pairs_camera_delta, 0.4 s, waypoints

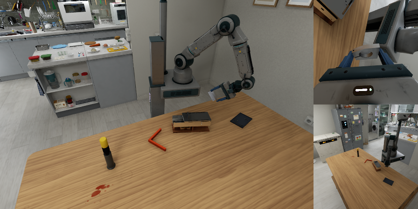R 413 -66 1143, -61 30 73, -50 -86 -7, 75. Base. Camera 811, -2 -81 -59

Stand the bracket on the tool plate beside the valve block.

position x=-35 y=+28 z=-46 rotation rx=-26.2 ry=-3.0 rz=+18.0 grip=-10 | base forward=+0 left=+0 turn_left=+0.0
